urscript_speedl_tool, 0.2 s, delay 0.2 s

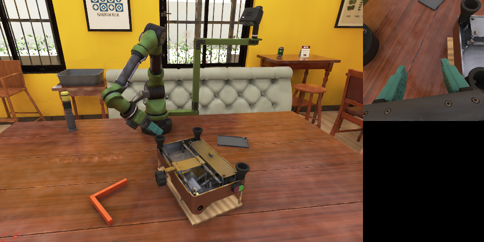R -107 399 786, 59 73 35, 60 -11 -79, 66. Camera 535, 0 42 91, 100 -1 0

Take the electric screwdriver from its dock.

speedl(in_tool([-0.093, -0.215, -0.072, 0.52, -0.18, -0.43]), a=5)
rq_move(77)
